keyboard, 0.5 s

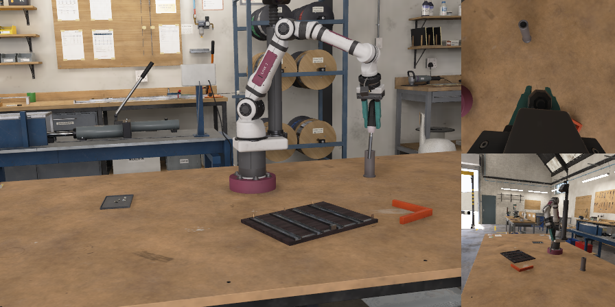R 467 210 1619, 15 95 28, 84 2 -54, 27. Camera 447, -1 18 98, 100 3 0

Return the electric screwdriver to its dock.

> d37 r5 w98 i2 q12 l1 x27
